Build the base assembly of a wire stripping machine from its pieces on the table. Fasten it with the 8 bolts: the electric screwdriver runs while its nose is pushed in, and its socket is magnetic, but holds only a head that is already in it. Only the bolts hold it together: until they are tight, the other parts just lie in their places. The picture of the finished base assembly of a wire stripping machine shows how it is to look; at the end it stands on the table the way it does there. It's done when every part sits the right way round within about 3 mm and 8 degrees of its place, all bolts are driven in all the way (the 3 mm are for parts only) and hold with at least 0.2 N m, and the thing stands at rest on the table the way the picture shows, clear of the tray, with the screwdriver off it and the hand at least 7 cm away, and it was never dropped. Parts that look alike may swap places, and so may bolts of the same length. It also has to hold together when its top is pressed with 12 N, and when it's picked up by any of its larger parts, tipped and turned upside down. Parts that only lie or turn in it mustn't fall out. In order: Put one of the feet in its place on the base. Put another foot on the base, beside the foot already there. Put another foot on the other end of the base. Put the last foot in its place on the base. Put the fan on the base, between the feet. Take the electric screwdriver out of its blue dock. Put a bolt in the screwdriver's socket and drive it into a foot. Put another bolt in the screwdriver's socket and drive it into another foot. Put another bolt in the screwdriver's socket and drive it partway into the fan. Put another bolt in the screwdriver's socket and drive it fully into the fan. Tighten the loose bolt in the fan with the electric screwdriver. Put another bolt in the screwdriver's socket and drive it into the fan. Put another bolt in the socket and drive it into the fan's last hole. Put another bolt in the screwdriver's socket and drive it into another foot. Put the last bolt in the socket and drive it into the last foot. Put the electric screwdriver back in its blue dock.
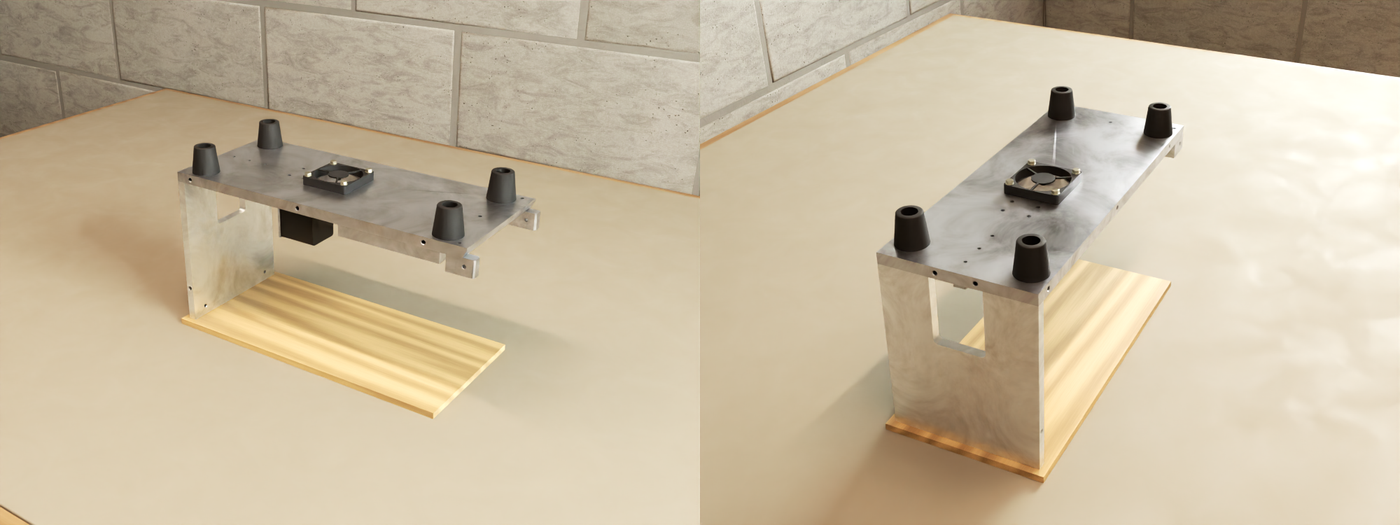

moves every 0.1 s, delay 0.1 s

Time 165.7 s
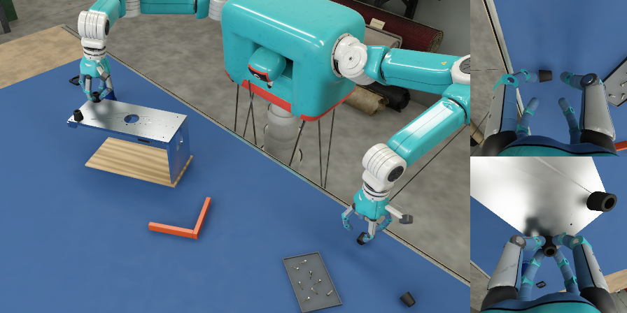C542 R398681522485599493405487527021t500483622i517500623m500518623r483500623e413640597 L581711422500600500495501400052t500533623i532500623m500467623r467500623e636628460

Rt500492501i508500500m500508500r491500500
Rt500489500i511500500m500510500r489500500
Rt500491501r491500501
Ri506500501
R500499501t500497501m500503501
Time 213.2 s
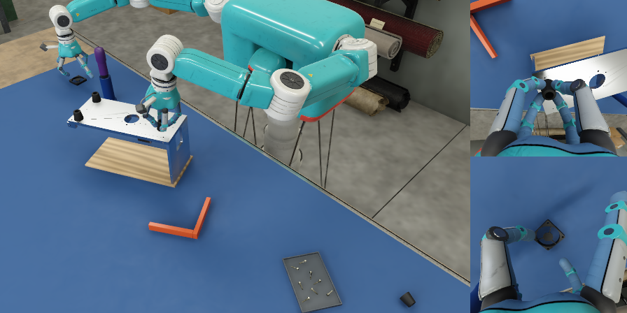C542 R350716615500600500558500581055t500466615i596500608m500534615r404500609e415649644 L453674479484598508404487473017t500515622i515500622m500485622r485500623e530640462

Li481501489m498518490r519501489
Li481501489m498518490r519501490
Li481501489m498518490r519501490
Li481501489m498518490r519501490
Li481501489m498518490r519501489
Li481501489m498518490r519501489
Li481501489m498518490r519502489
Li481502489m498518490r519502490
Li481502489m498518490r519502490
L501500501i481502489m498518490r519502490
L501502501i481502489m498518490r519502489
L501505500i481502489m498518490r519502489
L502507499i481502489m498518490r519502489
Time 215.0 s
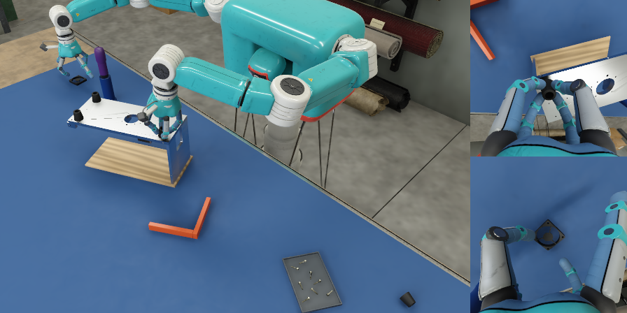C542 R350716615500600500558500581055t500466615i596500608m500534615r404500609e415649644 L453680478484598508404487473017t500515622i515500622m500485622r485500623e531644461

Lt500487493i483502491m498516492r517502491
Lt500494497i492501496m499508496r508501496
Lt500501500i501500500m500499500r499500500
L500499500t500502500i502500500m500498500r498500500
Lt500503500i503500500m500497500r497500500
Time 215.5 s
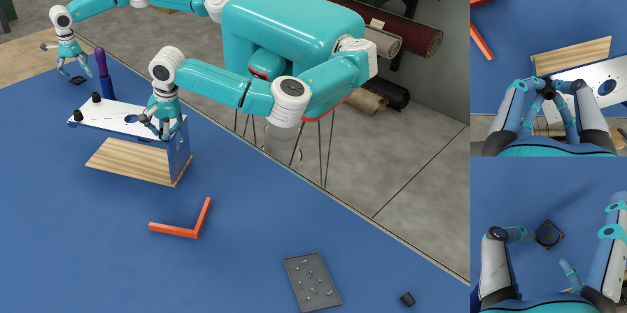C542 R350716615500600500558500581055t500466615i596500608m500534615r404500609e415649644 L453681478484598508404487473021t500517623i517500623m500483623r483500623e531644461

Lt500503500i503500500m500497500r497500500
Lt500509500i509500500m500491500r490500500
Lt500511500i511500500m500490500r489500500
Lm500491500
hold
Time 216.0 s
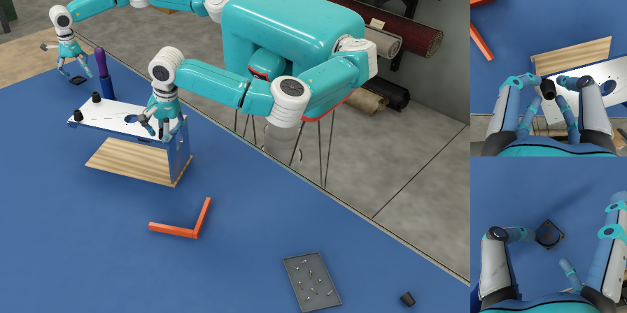C542 R350716615500600500558500581055t500466615i596500608m500534615r404500609e415649644 L453681478484598508404487473042t500528623i527500623m500473623r472500623e531644461

hold
L501498501
hold
hold
hold
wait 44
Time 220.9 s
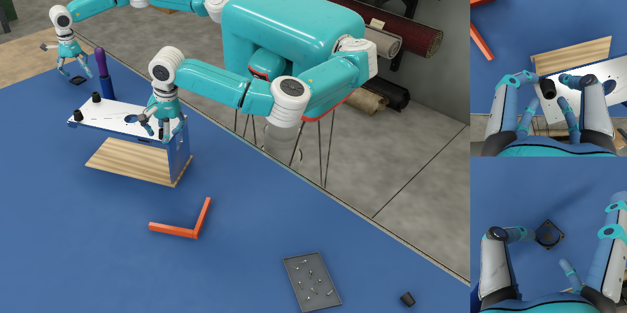C542 R350716615500600500558500581055t500466615i596500608m500534615r404500609e415649644 L453681478484598508404487473046t500529623i529500623m500470623r471500623e531644461

hold
hold
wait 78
L501497501
L501494501
L501489501
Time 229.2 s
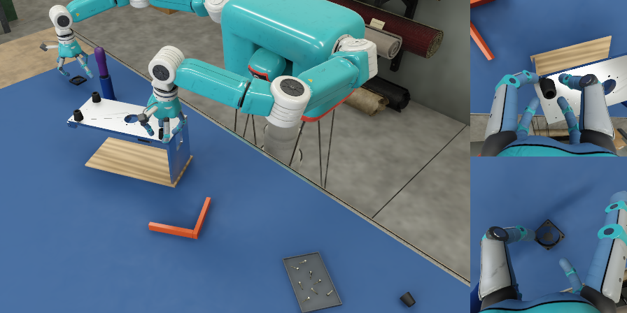C542 R350716615500600500558500581055t500466615i596500608m500534615r404500609e415649644 L453680479484598508404487473046t500529623i529500623m500470623r470500623e531644461

L501485500
L503481499
L507479496500498499500t500503500i503500500m500497500r497500500
L515479492501495499500
L521481487501492499500
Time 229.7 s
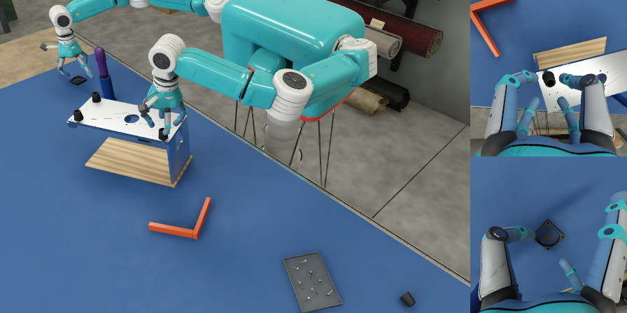C542 R350716615500600500558500581055t500466615i596500608m500534615r404500609e415649644 L456670476485598509405488470050t500532623i531500623m500469623r469500623e533639460

L528487482501489498500
L532492479502486498500
L536497476502483498500
L539501474502480497500
L540503475502480497500e538500481
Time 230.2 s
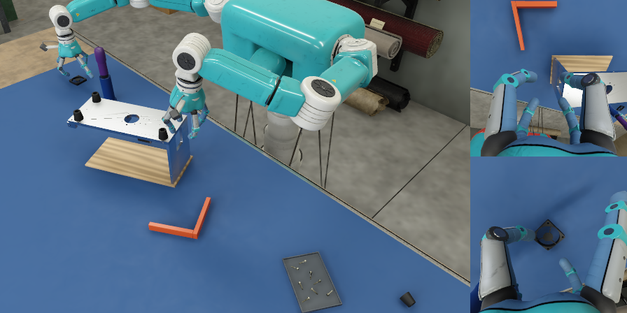C542 R350716615500600500558500581055t500466615i596500608m500534615r404500609e415649644 L474667464486599507418493443052t500532623i532500623m500467623r468500623e549639449

L540503475502480497500e541496483
Re500501501 L541505475502480497500
L542509475502480497500e541504488
Re500502501 L540507475502480497500
L540504475502479498500e540498493
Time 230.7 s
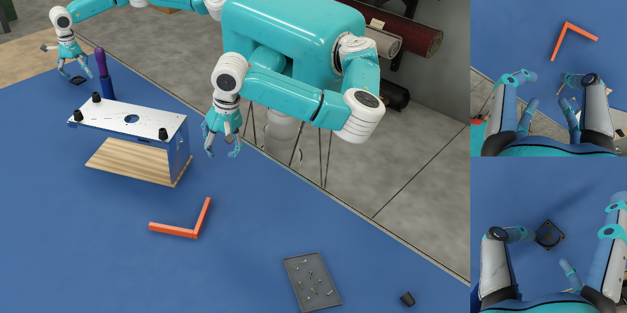C542 R350715615500600500558500581055t500466615i596500608m500534615r404500609e415648643 L496671449488599506445498416052t500532623i532500623m500467623r468500623e572639441

L540511475502479497500
L539507474501480497500
L541509475501480497500
L540507475501480498500
L539508475501480498500
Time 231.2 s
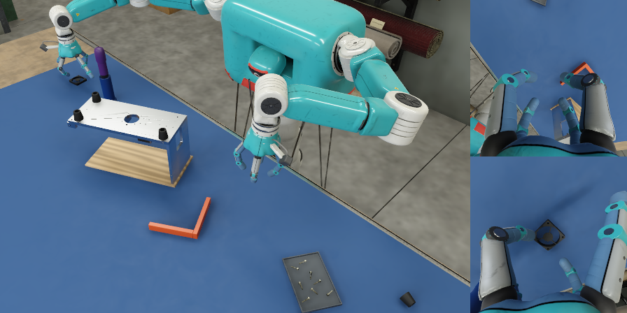C542 R350716615500600500558500581055t500466615i596500608m500534615r404500609e415648643 L518677434491600505482503402052t500532623i532500623m500467623r468500623e594639440

L539510475501480498500
L539510475501480498500
L540510475501480497500
L539510474501480498500
L538510474500480498500
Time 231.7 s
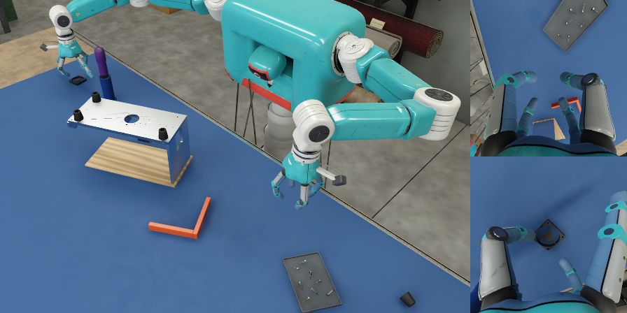C542 R350716615500600500558500581055t500466615i596500608m500534615r404500609e415648643 L540683420494600504521505402052t500532623i532500623m500467623r468500623e611638443

L538510475500480498500
L538511476500479498500
L538512476500479498500
L538513475500480498500
L538513474500480498500
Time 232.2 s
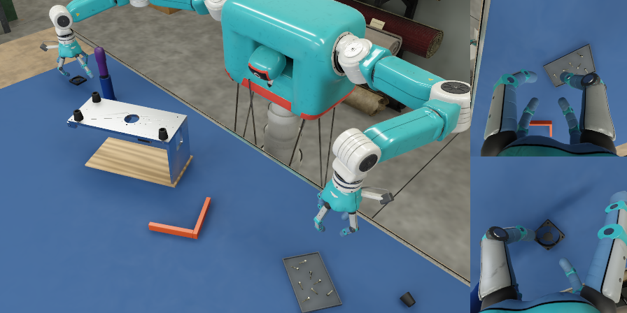C542 R350716615500600500558500581055t500466615i596500608m500534615r404500609e415648643 L561691405496600502557504418052t500532623i532500623m500467623r468500623e621637448

L538512475500480498500
L537513476500480499500
L537513476499479499500
L537515476499479498500
L537516477500480498500
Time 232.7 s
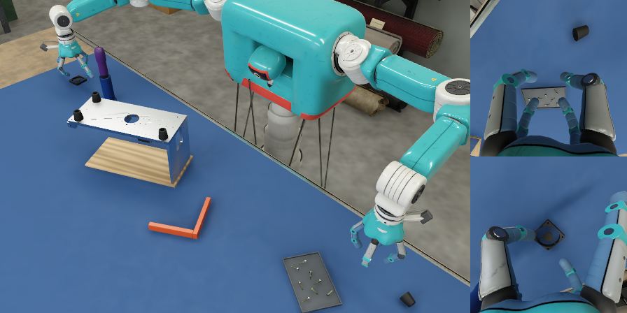C542 R350716615500600500558500581055t500466615i596500608m500534615r404500609e415648643 L581699391498600501585502447052t500532623i532500623m500467623r468500623e624638449

L535518479500482499500
L532517481499485499500
L526516484499488499500
L519513487499491499500
L513510491499495499500
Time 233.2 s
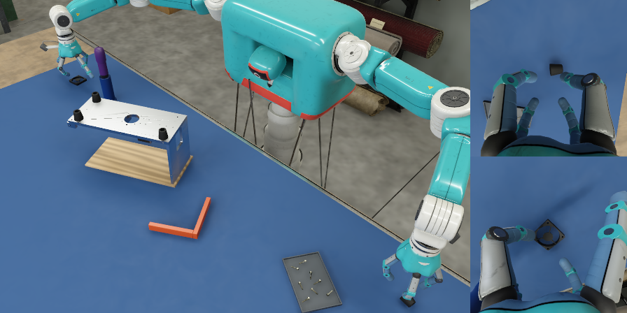C542 R350716615500600500558500581055t500466615i596500608m500534615r404500609e415648643 L597709381500600501596500472052t500532623i532500623m500467623r468500623e622644448

L509506494
hold
L501499500500500500500
hold
hold
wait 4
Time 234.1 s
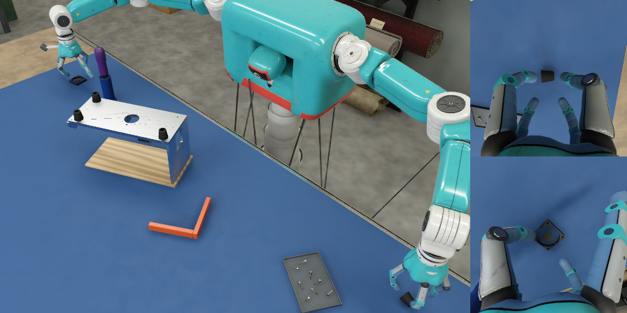C542 R350716615500600500558500581055t500466615i596500608m500534615r404500609e415648643 L599711379500600500596500473052t500532623i532500623m500467623r468500623e622645447

hold
hold
hold
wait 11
L501500499
L503502498
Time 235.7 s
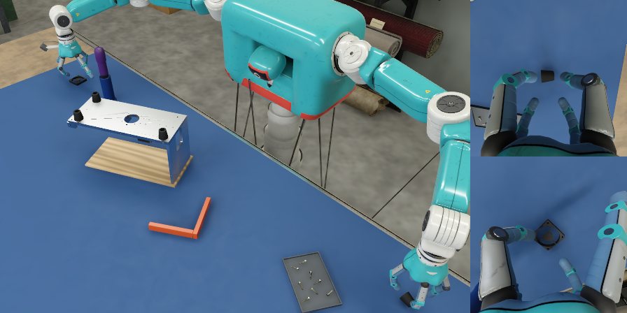C542 R350716615500600500558500581055t500466615i596500608m500534615r404500609e415648643 L599712379500600500596500473052t500532623i532500623m500467623r468500623e621646447

L504505496
L506508494500499500500
L505511494
L504512496
L503511499
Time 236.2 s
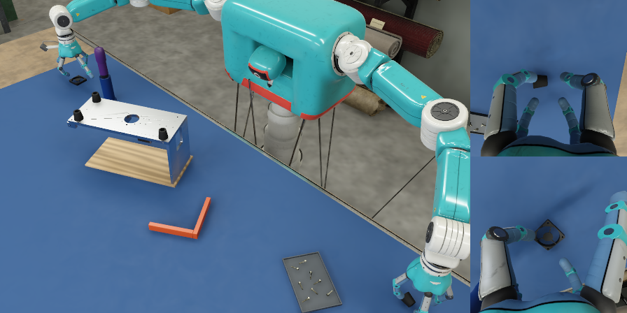C542 R350716615500600500558500581055t500466615i596500608m500534615r404500609e415648643 L601717376500600500597500474052t500532623i532500623m500467623r468500623e618650445

L501510500
L500509500
L500507500t500498500i497500500m500503500r503500500
L501504500t500489500i489500500m500511500r512500500
L501501501i489500500m500511500
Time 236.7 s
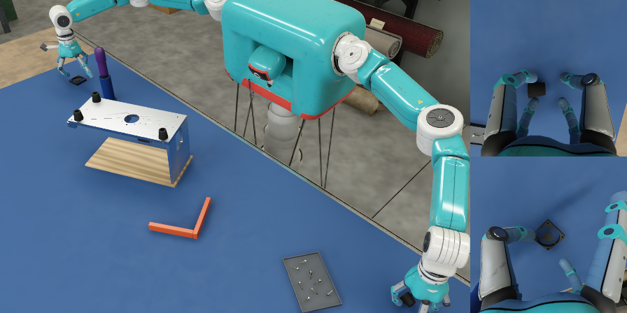C542 R350716615500600500558500581055t500466615i596500608m500534615r404500609e415648643 L602722376500600500597500474045t500529623i529500623m500471623r471500623e617653445

Lt500489500i489500500m500511500r511500500
Lt500498499i496500498m500504498r504500498
L500499500t500496497i490500495m500510495r509500495
Lt500492495i483500491m500517491r515500492
Lt500490495i481500491m500519491r515500492
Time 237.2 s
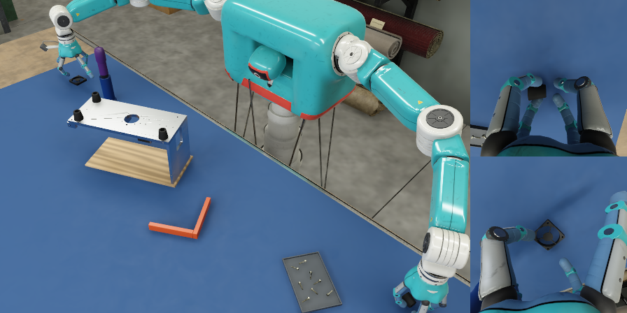C542 R350716615500600500558500581055t500466615i596500608m500534615r404500609e415648643 L601723376500600500597500474026t500517620i522500622m500478622r486500619e617653445

Lr510500495
Lt500498499r503500499
hold
hold
hold
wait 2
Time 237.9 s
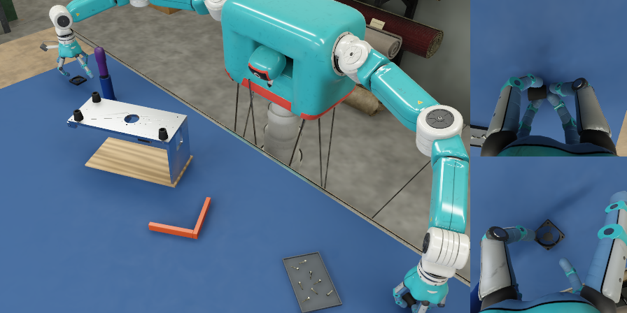C542 R350716615500600500558500581055t500466615i596500608m500534615r404500609e415648643 L601723376500600500597500474020t500511617i521500622m500479622r495500615e617653445

hold
hold
hold
hold
hold
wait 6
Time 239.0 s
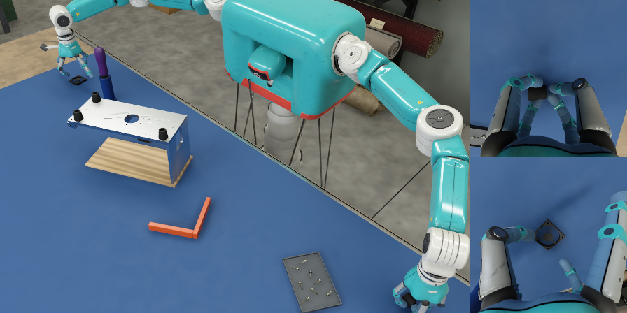C542 R350716615500600500558500581055t500466615i596500608m500534615r404500609e415648643 L601723376500600500597500474020t500511617i521500622m500479622r495500615e617653445

hold
hold
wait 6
L501497501
L501495501
L500492501
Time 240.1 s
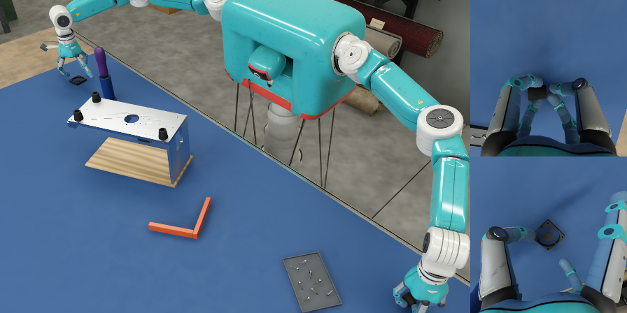C542 R350716615500600500558500581055t500466615i596500608m500534615r404500609e415648643 L602722376500600500597500474020t500511617i521500622m500479622r495500615e617653445

L499488501
L497483503500501501500
L493479507500503501500
L488475512501505502500
L482473517502508503500
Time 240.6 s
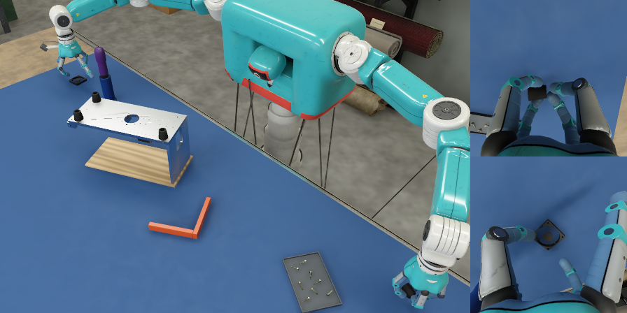C542 R350716615500600500558500581055t500466615i596500608m500534615r404500609e415648643 L598713379499600501595502470020t500511617i521500622m500479622r495500615e621647447

L477473521502512504500
L472475525503515506500
L470478527503517507500
L469482528503519508500
L468483529503519509500
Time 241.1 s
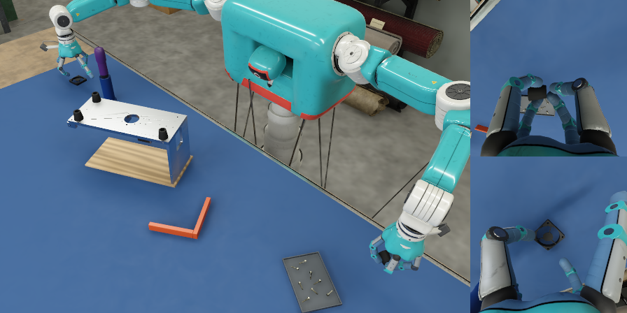C542 R350716615500600500558500581055t500466615i596500608m500534615r404500609e415648643 L582701393489599507582513444020t500511617i521500622m500479622r495500615e626639450

L467482530503519509500
L467483530502519509500
L467485529501519510500
L467486530500519510500
L467485531500519510500
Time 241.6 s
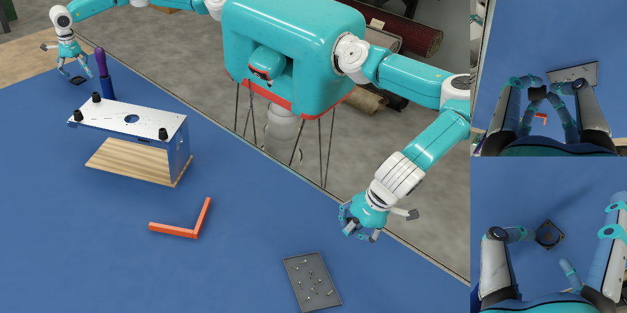C542 R350716615500600500558500581055t500466615i596500608m500534615r404500609e415648643 L564693410476596516553527419020t500511617i521500622m500479622r495500615e628636452

L466485531500519511500
L466486530499518511500
L466486529498518511500
L466485529498518512500
L465486530498518512500
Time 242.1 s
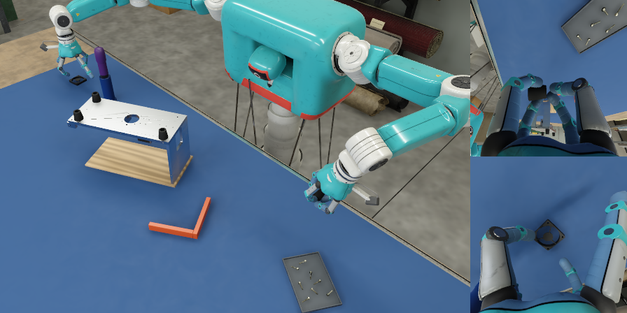C542 R350716615500600500558500581055t500466615i596500608m500534615r404500609e415648643 L544686427464590525515532406020t500511617i521500622m500479622r495500615e626637451

L465487531498517512500
L464487531497517513500e489505493
L465487531496517513500
L465488531496516513500
L465489530495515513500
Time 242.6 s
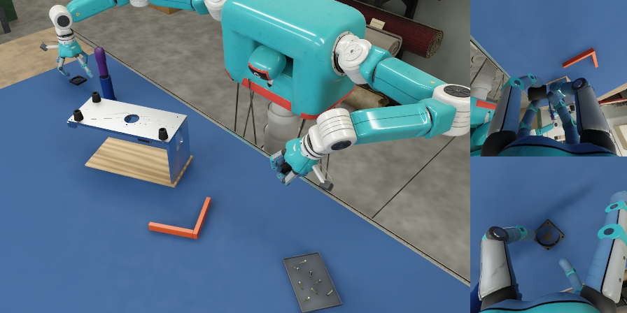C542 R350716615500600500558500581055t500466615i596500608m500534615r404500609e415648643 L524680444453582533477525406020t500511617i521500622m500479622r495500615e619641446

L466488531495515514500
L466488532495515514500
L466489530494515514500
L466489529494514515500
L467488530493514515500
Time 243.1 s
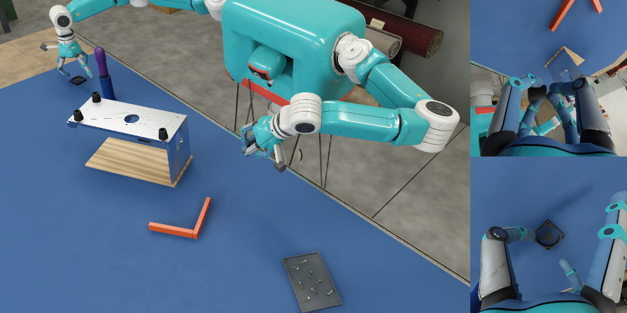C542 R350716615500600500558500581055t500466615i596500608m500534615r404500609e415648643 L505674461443572540447505416020t500511617i521500622m500479622r495500615e607648441

L467488530493514515500
L466490531493513515500
L465491532492512516500
L465492532492512516500
L466492531492511516500
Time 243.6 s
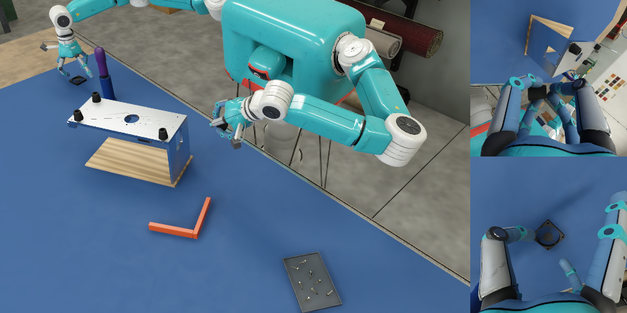C542 R350716615500600500558500581055t500466615i596500608m500534615r404500609e415648643 L485669479434560546430475433020t500511617i521500622m500479622r495500615e589656439

L465493531492510516500
L465494532491510516500
L465496531491510516500
L466498528492508514500
L471500524494506512500
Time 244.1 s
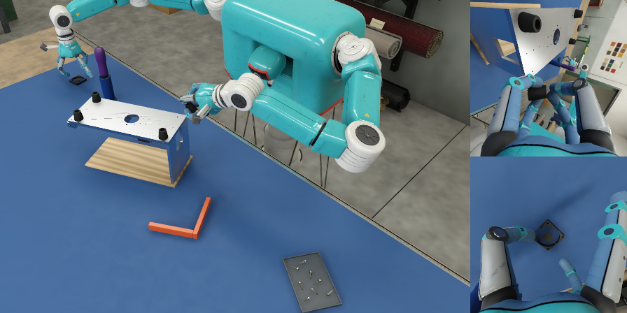C542 R350716615500600500558500581055t500466615i596500608m500534615r404500609e415648643 L466667496428547551431445453020t500511617i521500622m500479622r495500615e568663442

L478501519495505509500
L485502514497503506500
L490502510498501503500
L495501505
L499499502500500501500
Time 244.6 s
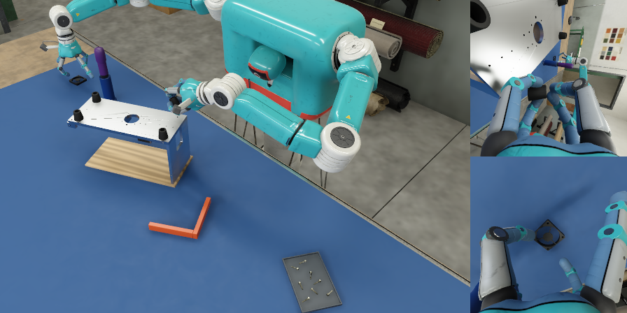C542 R350716615500600500558500581055t500466615i596500608m500534615r404500609e415648643 L457669503426543552434436460020t500511617i521500622m500479622r495500615e560666446

hold
hold
hold
L501498500
hold
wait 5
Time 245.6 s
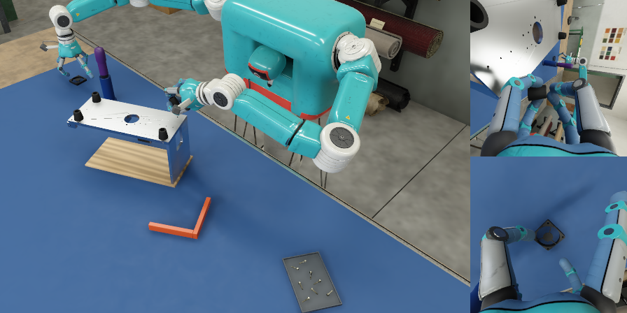C542 R350716615500600500558500581055t500466615i596500608m500534615r404500609e415648643 L457669503426542553435436460020t500511617i521500622m500479622r495500615e560666446

hold
hold
hold
hold
hold
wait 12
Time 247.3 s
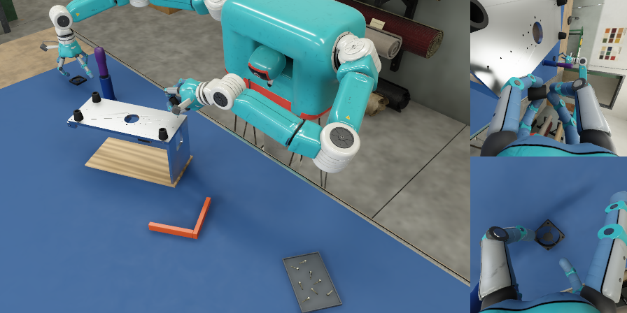C542 R350716615500600500558500581055t500466615i596500608m500534615r404500609e415648643 L457669503426542553435436460020t500511617i521500622m500479622r495500615e560666446

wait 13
Lt500502501i485500493m500515493r498500501
L501500501t500504502i489500496m500511496r494500503
L501502501t500506503i492500497m500508497r492500504
L501505501t500506503i494500498m500506498r492500504
L501508501t500505502i495500498m500505498r493500503
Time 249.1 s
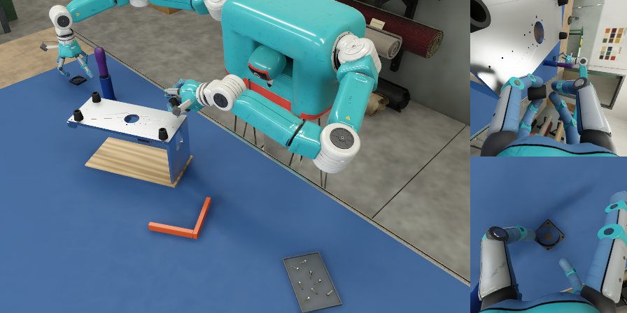C542 R350716615500600500558500581055t500466615i596500608m500534615r404500609e415648643 L457671503426542553435436460026t500517620i522500622m500478622r488500619e560667446

L501510501i496500499m500504499r495500502
L501509501t500502501i497500499m500503499r496500501
L501507501t500502501i497500499m500503499r497500501
L501506500i497500499m500503499r497500501
L500504500i498500499m500503499
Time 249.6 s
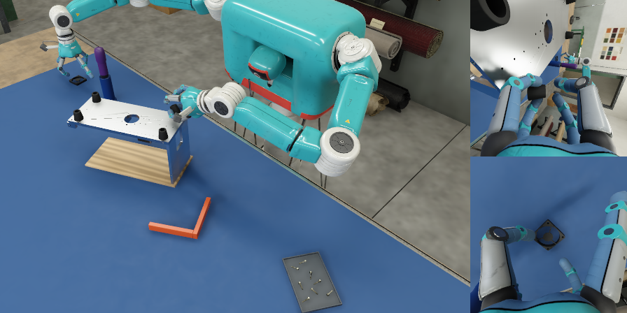C542 R350716615500600500558500581055t500466615i596500608m500534615r404500609e415648643 L458676503426542553435436460031t500521622i523500622m500477622r482500621e561670446

L500502500t500501500m500502499
L501501501
L501502500
L501501500m500502500r499500500
L502501500
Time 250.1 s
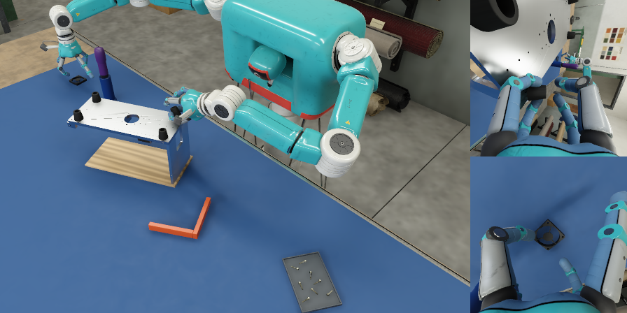C542 R350716615500600500558500581055t500466615i596500608m500534615r404500609e415648643 L458677503426542553435435460031t500522622i522500622m500477622r480500621e562671446

L502501500
L502501500i499500500
L502501500e502497498
L502501499
hold
